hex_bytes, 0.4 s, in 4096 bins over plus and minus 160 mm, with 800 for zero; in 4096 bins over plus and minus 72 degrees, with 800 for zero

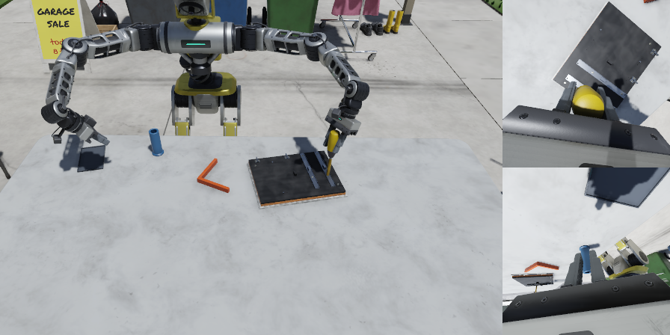R -534 841 1099, 45 82 36, -63 0 78, 14. L 282 816 1036, -30 93 -23, -57 1 82, 37. Base. Camera 978, 0 66 75, 100 0 0

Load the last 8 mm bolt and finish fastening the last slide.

800800800800800800DEE8118007EA800800800BFF800800800
